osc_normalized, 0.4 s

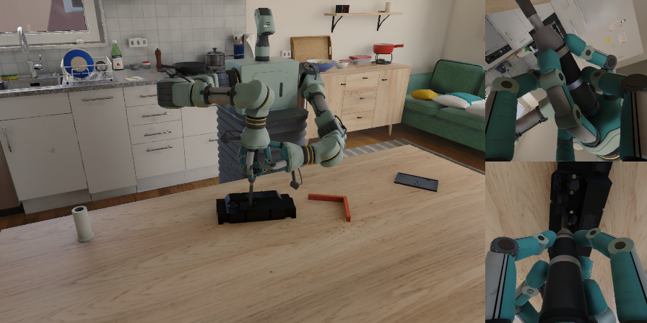R 514 -285 158, -1 -5 -100, -77 63 -3, 23, tips 0 -21 145, 17 8 145, -17 8 145. L 509 -276 193, -27 -96 -5, 96 -27 1, 29, tips 0 28 145, 16 -12 142, -15 -12 142. Base. Camera 1375 -708 625, -83 38 -41, 42 91 -1

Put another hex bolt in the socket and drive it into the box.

[0.004, 0.003, 0.000, 0.000, 0.000, 0.000, 0.88, 0.000, 0.000, 0.000, 0.000, 0.000, 0.000, 0.000, 0.000, 0.000, -0.005, -0.002, -0.004, 0.000, 0.000, 0.000, 0.81, 0.000, 0.049, 0.028, 0.038, -0.024, 0.047, -0.037, -0.024, 0.047, 0.000, 0.000, 0.000]
